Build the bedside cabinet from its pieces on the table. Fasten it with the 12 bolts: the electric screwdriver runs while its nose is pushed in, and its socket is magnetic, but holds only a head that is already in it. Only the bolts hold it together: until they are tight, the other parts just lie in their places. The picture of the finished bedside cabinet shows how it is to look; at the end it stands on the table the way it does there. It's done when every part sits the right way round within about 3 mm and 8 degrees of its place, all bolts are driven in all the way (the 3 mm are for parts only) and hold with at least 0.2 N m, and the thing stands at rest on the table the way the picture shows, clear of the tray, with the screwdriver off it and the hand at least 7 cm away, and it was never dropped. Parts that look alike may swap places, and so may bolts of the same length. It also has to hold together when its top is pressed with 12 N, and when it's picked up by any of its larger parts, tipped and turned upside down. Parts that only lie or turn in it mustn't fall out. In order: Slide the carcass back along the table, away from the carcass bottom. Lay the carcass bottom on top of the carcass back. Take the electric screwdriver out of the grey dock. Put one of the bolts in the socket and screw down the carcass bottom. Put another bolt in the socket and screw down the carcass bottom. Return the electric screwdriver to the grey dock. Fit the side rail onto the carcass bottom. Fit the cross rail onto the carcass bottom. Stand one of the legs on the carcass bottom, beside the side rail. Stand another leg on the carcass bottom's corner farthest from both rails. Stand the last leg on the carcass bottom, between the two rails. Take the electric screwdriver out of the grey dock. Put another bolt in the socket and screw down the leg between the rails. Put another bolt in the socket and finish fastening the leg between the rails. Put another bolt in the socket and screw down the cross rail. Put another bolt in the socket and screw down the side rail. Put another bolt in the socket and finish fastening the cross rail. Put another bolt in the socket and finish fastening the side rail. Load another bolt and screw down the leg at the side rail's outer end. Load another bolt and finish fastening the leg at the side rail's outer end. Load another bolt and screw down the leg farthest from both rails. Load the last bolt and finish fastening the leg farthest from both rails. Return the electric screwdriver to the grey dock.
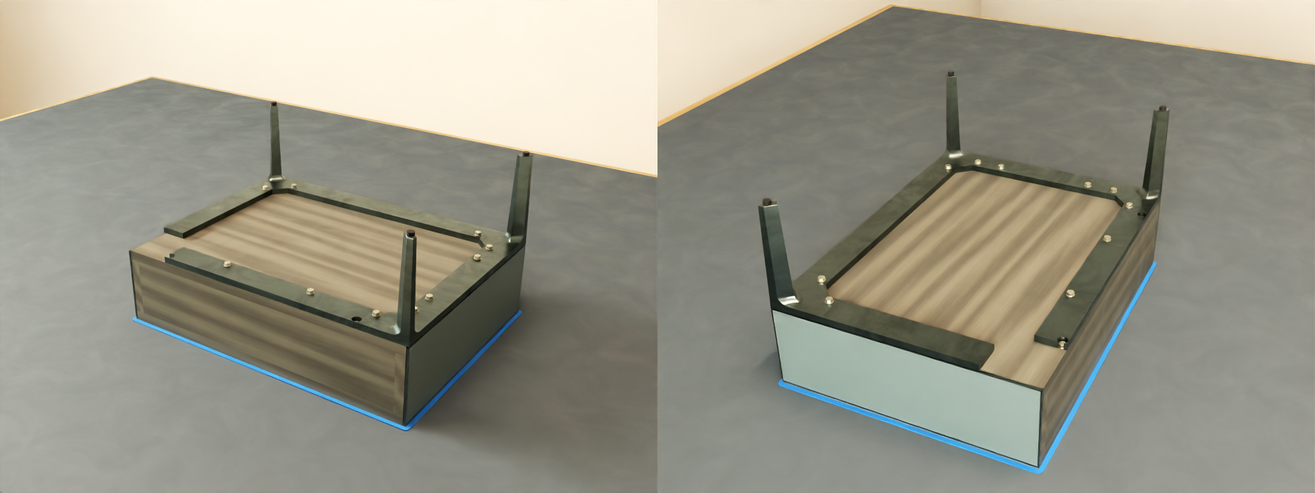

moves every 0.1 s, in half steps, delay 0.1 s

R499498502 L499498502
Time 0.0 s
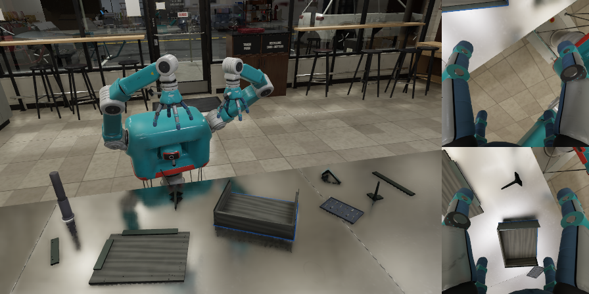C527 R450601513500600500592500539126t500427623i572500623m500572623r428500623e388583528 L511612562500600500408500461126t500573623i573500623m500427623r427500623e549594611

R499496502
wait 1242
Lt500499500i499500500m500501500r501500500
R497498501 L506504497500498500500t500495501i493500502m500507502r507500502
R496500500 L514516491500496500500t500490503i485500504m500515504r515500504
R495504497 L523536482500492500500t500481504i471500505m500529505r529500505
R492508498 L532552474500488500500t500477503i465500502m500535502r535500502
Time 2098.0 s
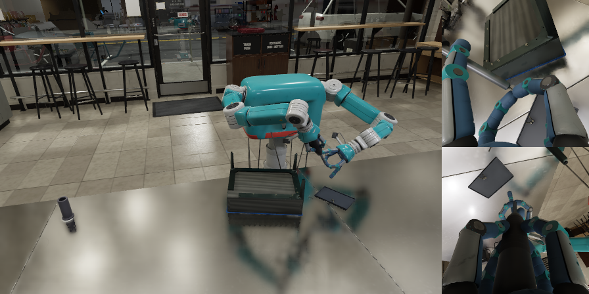C527 R590629507550579535548441565025t500481622i518500622m500519622r481500622e513605537 L609660519416552484478495597000t500505611i576500622m500494611r421500621e699639584

Ri467502476m497464473r534502475 L499496502506504501500
Ri467502476m497464473r534502475 L499496502507506504500
Ri467502476m497464473r534502475 L499496502505504503500
Ri467502476m497464473r534502475
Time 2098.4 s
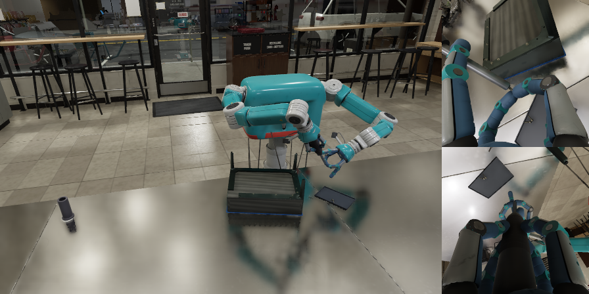C527 R590629507550579535548441565025t500481622i518500622m500519622r481500622e513605537 L609660520416552486478491597000t500505611i576500622m500494611r421500621e699639583

Ri467502476m497464473r534502475
Ri467502476m497464473r534502475
Ri467502476m497464473r534502475
Ri467502476m497464473r534502475
Ri467502476m497464473r534502475
Ri467502476m497464473r534502475
Ri467502476m497464473r534502475
Ri467502476m497464473r534502475
Ri467502476m497464473r534502475
Ri467502476m497464473r534502475
Ri467502476m497464473r534502475
Ri467502476m497464473r534502475
Ri467502476m497464473r534502475
Ri467502476m497464473r534502475
Ri467502476m497464473r534502475
Ri467502476m497464473r534502475
Ri467502476m497464473r534502475
Ri467502476m497464473r534502475 Lt500497498
Ri467502476m497464473r534502475
Ri467502476m497464473r534502475
Ri467502476m497464473r534502475
Ri467502476m497464473r534502475
Ri467502476m497464473r534502475
Ri467502476m497464473r534502475
Ri467502476m497464473r534502475
Ri467502476m497464473r534502475
Ri467502476m497464473r534502475
Ri467502476m497464473r534502475
Ri467502476m497464473r534502475
Ri467502476m497464473r534502475
Ri467502476m497464473r534502475 L499498502m500507494
Ri467502476m497464473r534502475 Lt500499500m500503498
Ri467502476m497464473r534502475 Lt500501500m500499500
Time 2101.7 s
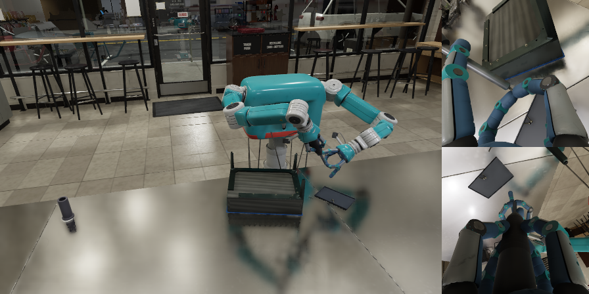C527 R590629507550579535548441565025t500481622i518500622m500519622r481500622e513605537 L609660520416552487479491597000t500505611i576500622m500494611r421500621e698639583

Ri467502476m497464473r534502475 Lt500502500m500498500
Ri467502476m497464473r534502475 Lt500504500m500496500
Ri467502476m497464473r534502475 Lt500505500m500495500
Ri467502476m497464473r534502475 Lt500507500i508500496m500494500r493500496
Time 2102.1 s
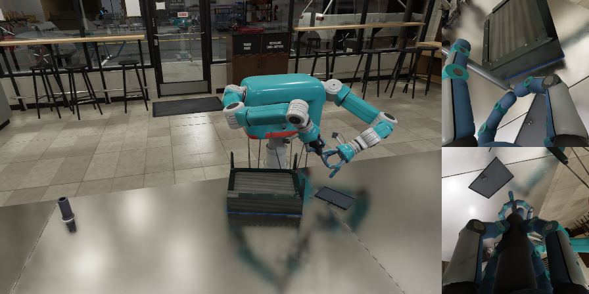C527 R590630507550579535548441565025t500481622i518500622m500519622r481500622e513605537 L609660520416552487479491597004t500509611i575500622m500491611r421500621e698639583

Ri467502476m497464473r534502475 Li510500494r490500494
Ri467502476m497464473r534502475 Li519500487r490500494
Ri467502476m497464473r534502475 Li517500487r493500495
Ri467502476m497464473r534502475 Li512500492r495500496
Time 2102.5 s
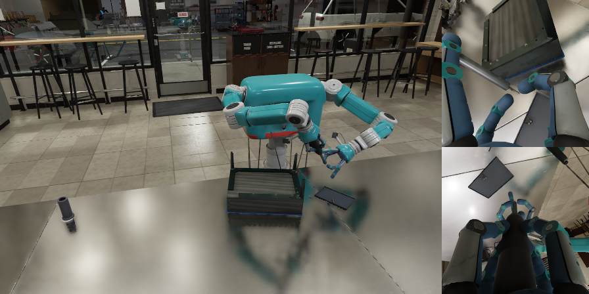C527 R590629507550579535548441565025t500481622i518500622m500520622r481500622e513605537 L609660520416552487479491597013t500514611i585500616m500487611r412500615e698639583

Ri467502476m497464473r534502475 L500494500497502501500i513500490
Ri467502477m497464474r534502476 L500494500495504502500i513500489
R498498504500500500500i467502477m497464474r534502476 L500494500492504503500i515500487r497500497
Ri467502476m497464473r534502475 L499494502492504503500
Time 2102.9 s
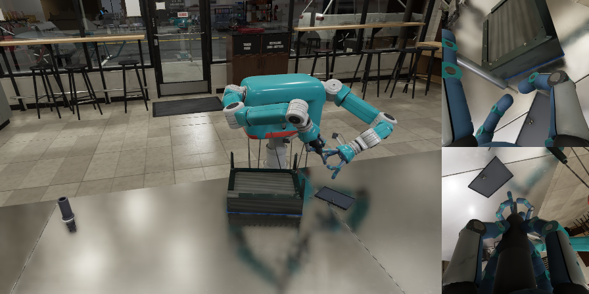C527 R590630507550579536548441565025t500481622i518500622m500519622r481500622e513606537 L609660519415551487481494598014t500514611i596500608m500487611r410500614e698640583

R499494502i467502476m497464473r534502475 L501500503495502502500i503500498r496500497
R497492501i467502476m497464473r534502475 L503502504i497500503
R497490501i467502476m497464473r534502475 L504502505i495500505
R496486498i467502476m497464473r534502475 L504502505r497500497
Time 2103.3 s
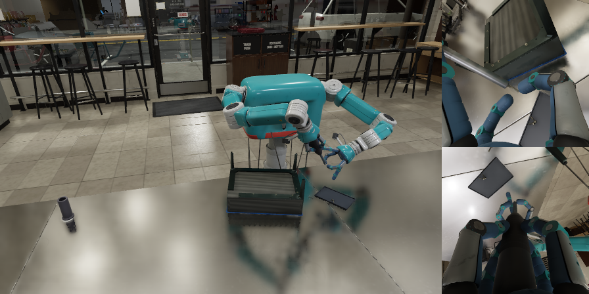C527 R590629507550579535548441565025t500481622i518500622m500519622r481500622e512606537 L609660519415550486482496598014t500514611i599500606m500487611r408500612e698640584

R495482497i467502476m497464473r534502475 L505506507r497500497
R493480496i467502476m497464473r534502475 L507508508r497500497
R491478495i467502476m497464473r534502475 L509510509503500499500
R488476496i467502476m497464473r534502475 L507512508505496498500r497500497
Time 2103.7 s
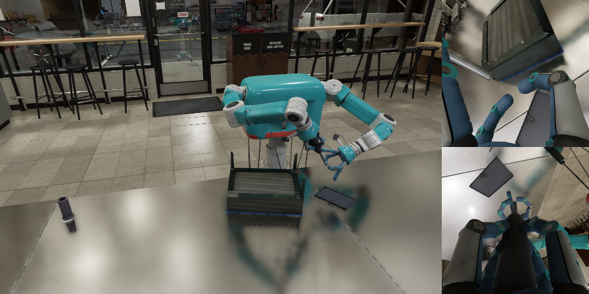C527 R588626505550579535548441565025t500481622i518500622m500519622r481500622e513603537 L611663521415551487482495598014t500514611i596500609m500487611r407500612e699641586

R487478507495494506500i467502476m497464473r534502475 L505510503520484497500r497500497
R487480520488488510500i467502476m497464473r534502475 L504506497536472496500r496500497
R487480534482482513500i467502476m497464473r534502475 L503504495546466494500r495500495
R484482539480480517500i467502476m497464473r534502475 L503504495550460495500r497500497
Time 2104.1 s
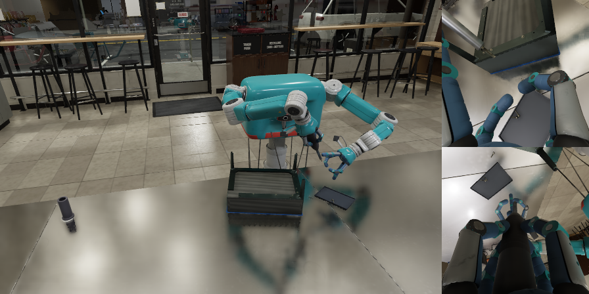C527 R586623508544583533547447571025t500481622i518500622m500519622r481500622e512601537 L612665520418555485467477592014t500514611i596500609m500487611r406500611e700640585

R484482539479480518500i467502476m497464473r534502475 L501506494553458494500r498500498
R486480540479480518500i467502476m497464473r534502475 L502506492555458495500t500499500e492466480
R488478541480478517500i467502476m497464473r534502475 L502506492555458495500t500498499i499500501m500503498r500500501
R489482544480478517500i467502476m497464473r534502475 L502506492553460494500t500496498i496500503m500506497r504500504
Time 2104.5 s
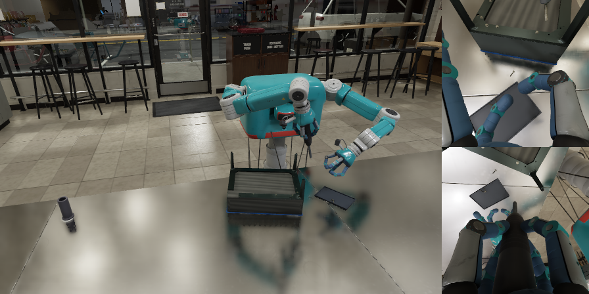C527 R582619517525594523539468586025t500481622i518500622m500519622r481500622e509594538 L613667518426566485439445556013t500513610i596500609m500487610r403500608e699631581

R490484545479478518500i467502476m497464473r534502475e495464506 L502508492552458495500t500496498i495500504m500507496r505500504
R489482542479478518500i467502476m497464473r534502475e494452511 L501508494550454495500t500501501i501500499m500499502r500500499
R489482542480480517500i467502476m497464473r534502475 L501506494547450493500t500502502
R486490540481482515500i467502476m497464473r534502475e493464510 L503508495542448493500r496500497
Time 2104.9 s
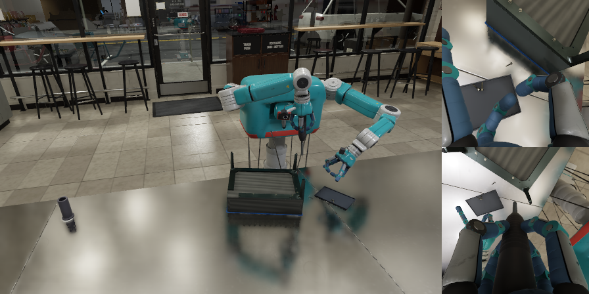C527 R579617526509599511527487595025t500481622i518500622m500520622r481500622e508586539 L613670517434574488425434509009t500512610i595500610m500490610r406500610e697627577

R488504532485484512500i467502476m497464473r534502475e490464511 L502504492540448492500r498500499
R492528528488488510500i467502476m497464473r534502475 L502506496542448493500r499500500
R497552519495492506500i467502476m497464473r534502475 L503506495542446493500
R500566509i467502476m497464473r534502475e495530493 L503506490540446492500
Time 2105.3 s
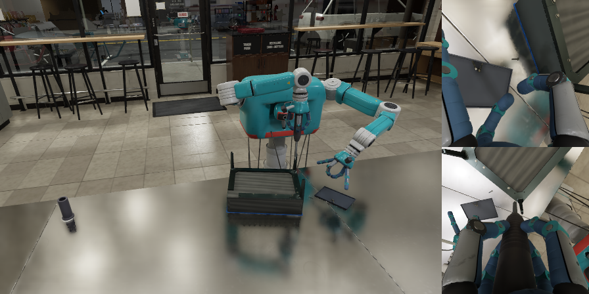C527 R577623531501600502518498598025t500481622i518500622m500520622r481500622e506584540 L614672515443581488428444459011t500512611i596500609m500488611r404500608e694622573

R500562504i467502476m497464473r534502475 L500508491540446492500
R499546502i467502476m497464473r534502475 L499506493540446492500t500499500
R501530503i467502476m497464473r534502475 L499504493538444493500
R502520501i467502476m497464473r534502475 L498508495531442492500
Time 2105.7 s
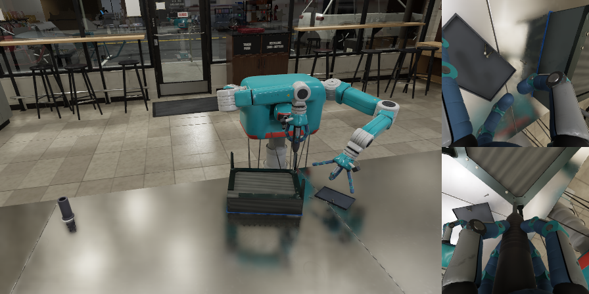C527 R577635531501600502518498598025t500481622i518500622m500520622r481500622e505590539 L614674513452588492452466419011t500512611i596500609m500488611r404500609e689618569

Ri467502476m497464473r534502475 L501508494527440491500e481478488
R499498502i467502476m497464473r534502475 L502508492527438491500m500501500
Ri467502476m497464473r534502475 L502508492528438490500
Ri467502476m497464473r534502475 L504510493526438489500
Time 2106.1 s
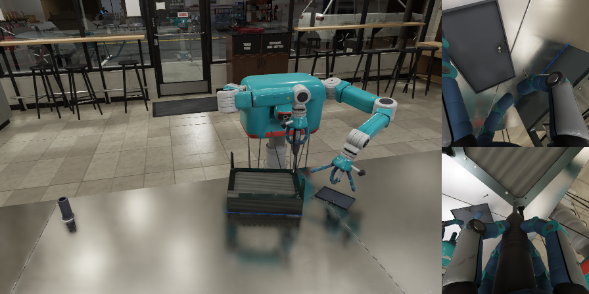C527 R577637531501600502518498598025t500481622i518500622m500520622r481500622e505590538 L615677511463592491493488401010t500512611i596500609m500488611r404500609e684614566

Ri467502476m497464473r534502475 L503506490525438491500
R501494503i467502476m497464473r534502475 L505506491525438491500
Ri467502476m497464473r534502475 L504508493525438491500
Ri467502476m497464473r534502475 L502508492523438490500
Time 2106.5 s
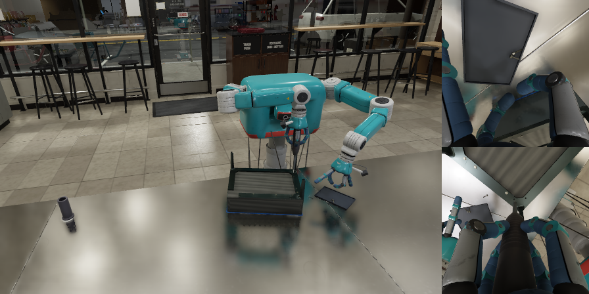C527 R578637531501600502518498598025t500481622i518500622m500520622r481500622e505590538 L616679509472596494534504406009t500512611i596500609m500489611r404500609e680613564

Ri467502476m497464473r534502475 L501508494517436489500
Ri467502476m497464473r534502475 L500506496511434488500t500499500
Ri467502476m497464473r534502475 L501506494510434489500
Ri467502476m497464473r534502475 L499506493510434489500
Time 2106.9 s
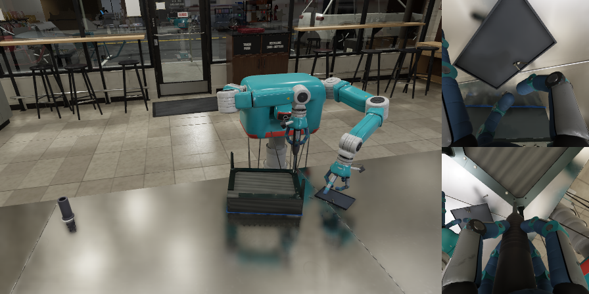C527 R578637531501600502518498598025t500481622i518500622m500520622r481500622e505590538 L616682506483598495579510439009t500511611i596500609m500489611r404500609e672611561

Ri467502476m497464473r534502475 L499506493511434488500
Ri467502476m497464473r534502475 L499506493511434488500
Ri467502476m497464473r534502475 L501506494508436489500
Ri467502476m497464473r534502475 L503504495508442489500
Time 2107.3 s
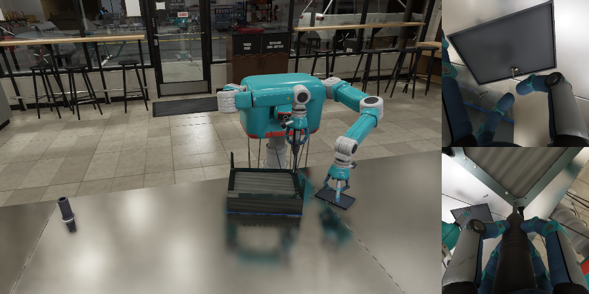C527 R578637531501600502518498598025t500481622i518500622m500520622r481500622e505590538 L616684504493600497598506479008t500511611i596500609m500489611r404500609e667611560

Ri467502476m497464473r534502475 L502504496507456490500m500501500
Ri467502476m497464473r534502475 L499502497505472496500
Ri467502476m497464473r534502475 L500500500501486498500
Ri467502476m497464473r534502475 L500498500
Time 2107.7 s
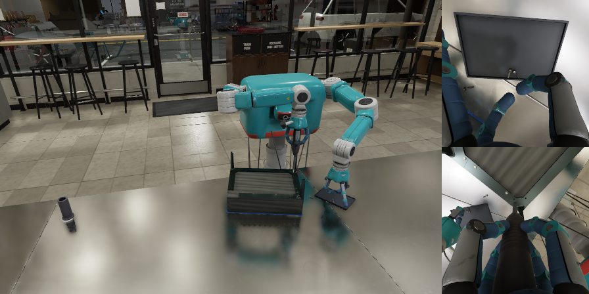C527 R578637531501600502518497598025t500481622i518500622m500520622r481500622e505590538 L617685503499600500600501509008t500511611i596500609m500490611r404500609e660611558

Ri467502477m497464473r534502476
Ri467502477m497464473r534502476
Ri467502477m497464473r534502476 L501496503500500500500
Ri467502476m497464473r534502475
Ri467502477m497464473r534502476
Ri467502477m497464473r534502476
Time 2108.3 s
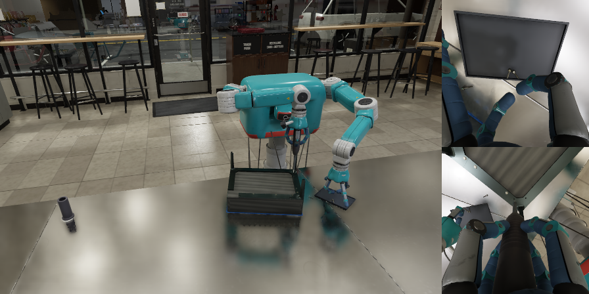C527 R578637531501600502518497598025t500481622i518500622m500520622r481500622e505590538 L617685503499600500600501509008t500511611i596500609m500490611r404500609e660611558

Ri467502477m497464473r534502476
Ri467502477m497464473r534502476
Ri467502477m497464473r534502476
Ri467502477m497464473r534502476
Ri467502477m497464473r534502476
Ri467502477m497464473r534502476
Ri467502477m497464473r534502476
Ri467502477m497464473r534502476
Ri467502477m497464473r534502476
Ri467502477m497464473r534502476
Ri467502477m497464473r534502476
Ri467502477m497464473r534502476
Ri467502477m497464473r534502476
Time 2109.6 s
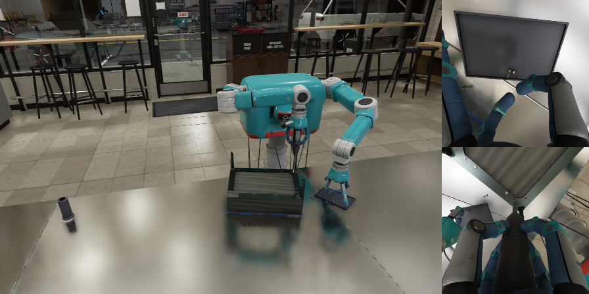C527 R578637531501600502518497598025t500481622i518500622m500520622r481500622e505590538 L617685503499600500600501509008t500511611i596500609m500490611r404500609e660611558

Ri467502477m497464473r534502476
Ri467502477m497464473r534502476
Ri467502477m497464473r534502476
Ri467502477m497464473r534502476
Ri467502477m497464473r534502476
Ri467502477m497464473r534502476
Ri467502477m497464473r534502476
Ri467502477m497464473r534502476
Ri467502477m497464473r534502476
Ri467502477m497464473r534502476
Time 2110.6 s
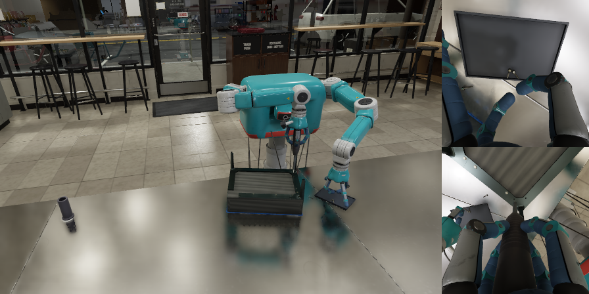C527 R578637531501600502518497598025t500481622i518500622m500520622r481500622e505590538 L617685503499600500600501509008t500511611i596500609m500490611r404500609e660611558

Ri467502477m497464473r534502476
Ri467502477m497464473r534502476
Ri467502477m497464473r534502476
Ri467502477m497464473r534502476
Ri467502477m497464473r534502476
Ri467502477m497464473r534502476
Ri467502477m497464473r534502476
Ri467502477m497464473r534502476
Ri467502477m497464473r534502476
Rt499525484i467502477m497464473r534502476
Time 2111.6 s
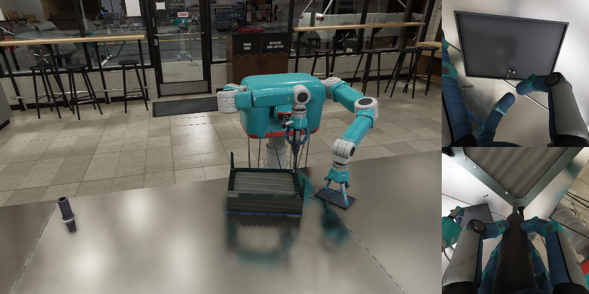C527 R578637531501600502518497598025t500481622i518500622m500520622r481500622e505590538 L617685503499600500600501509008t500511611i596500609m500490611r404500609e660611558

Ri467502477m497464473r534502476
Ri467502477m497464473r534502476
Ri467502477m497464473r534502476
Ri467502477m497464473r534502476
Ri467502477m497464473r534502476
Ri467502477m497464473r534502476
Ri467502477m497464473r534502476
Ri467502477m497464473r534502476
Ri467502477m497464473r534502476
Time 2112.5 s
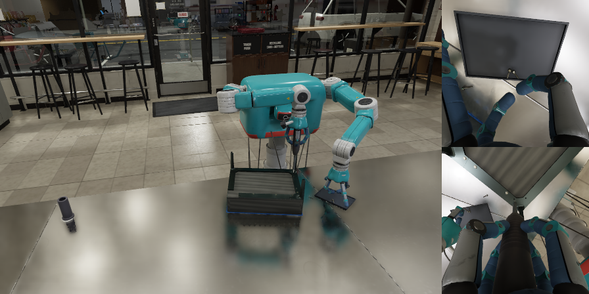C527 R578637531501600502518497598025t500481622i518500622m500519622r481500622e505590538 L617685503499600500600501509008t500511611i596500609m500490611r404500609e660611558

Ri467502477m497464473r534502476
Ri467502477m497464473r534502476
Ri467502477m497464473r534502476
Ri467502477m497464473r534502476
Ri467502477m497464473r534502476
Ri467502477m497464473r534502476
Ri467502477m497464473r534502476
Ri467502477m497464473r534502476
Ri467502477m497464473r534502476
Ri467502477m497464473r534502476
Ri467502477m497464473r534502476
Ri467502477m497464473r534502476
Ri467502477m497464473r534502476
Ri467502477m497464473r534502476
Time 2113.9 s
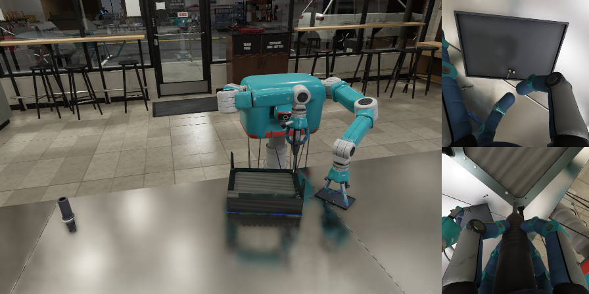C527 R578637531501600502518497598025t500481622i518500622m500519622r481500622e505590538 L617685503499600500600501509008t500511611i596500609m500490611r404500609e660611558

Ri467502477m497464473r534502476
R499496502i467502477m497464473r534502476
R496498498i467502477m497464473r534502476
R496500495i467502477m497464473r534502476
R497500496i467502477m497464473r534502476
R498500499i467502477m497464473r534502476
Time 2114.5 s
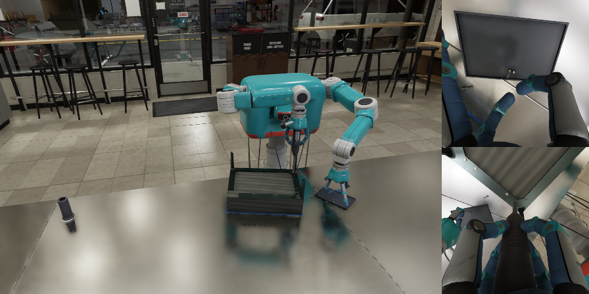C527 R577638530501600502518498598025t500481622i518500622m500519622r481500622e505591538 L617685503499600500600501509008t500511611i596500609m500490611r404500609e660611558

R499500502i467502477m497464473r534502476
R499498502497500501500i467502477m497464473r534502476
R499498502i467502477m497464473r534502476
R499498502i467502477m497464473r534502476
